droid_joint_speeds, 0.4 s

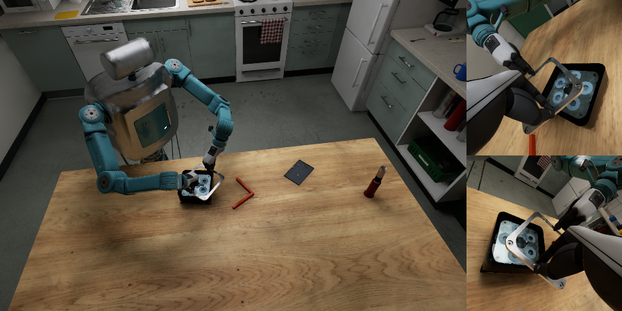R joints 68 27 -41 77 85 -92 -57, 549 -145 906, 0 0 -100, -7 100 0, 0, tips 15 40 125, 16 54 126, 7 45 63. L joints 70 13 -50 78 75 -81 -36, 538 -2 906, 0 0 -100, -7 100 0, 0, tips 16 -39 124, 16 -53 126, 6 -45 63. Torso joints 251. Base. Camera 1142 -553 1902, -43 51 -75, 78 62 -3

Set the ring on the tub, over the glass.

[0.00, 0.00, 0.00, 0.00, 0.00, 0.00, 0.00, 1.00, 0.000, 0.000, 0.000, 0.000, 0.000, 0.000, 0.000, 0.000, 0.000, 0.00, 0.00, 0.00, 0.00, 0.00, 0.00, 0.00, 1.00, 0.000, 0.000, 0.000, 0.000, 0.000, 0.000, 0.000, 0.000, 0.000, 0.000, -0.004, -0.012, 0.231]
